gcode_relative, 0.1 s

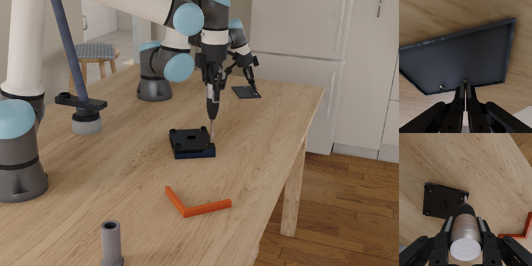R 464 -27 209, 0 0 -100, 71 -71 0, 37. L 423 646 31, 34 15 -93, -31 95 4, 2. Camera 890 -1310 658, -31 86 -39, 94 35 2

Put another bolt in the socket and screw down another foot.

T1 G91 G1 X0.0 Y0.0 Z-0.9 A0.0 B0.0 C0.0 S27.6
T2 G91 G1 X0.0 Y0.0 Z0.0 A0.0 B0.0 C0.0 S0.0
